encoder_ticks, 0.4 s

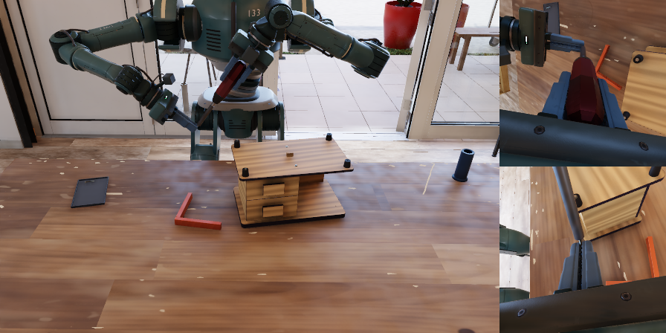R joints 76 64 -87 118 -63 47 -53, 390 -109 232, 0 76 -65, 100 0 0, 2. L joints 81 32 -59 112 -81 82 -103, 392 2 369, 0 -58 -82, 4 82 -58, 31. Torso joints 423. Base. Camera 1442 70 753, -85 -1 -53, -2 100 0
2910,2773,1058,3387,1336,2584,1450,2,2967,2418,1371,3328,1130,2982,881,31,423,0,0,2048

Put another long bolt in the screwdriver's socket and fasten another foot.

2909,2773,1058,3387,1336,2584,1450,16,2968,2418,1371,3329,1129,2982,883,0,423,0,0,2048
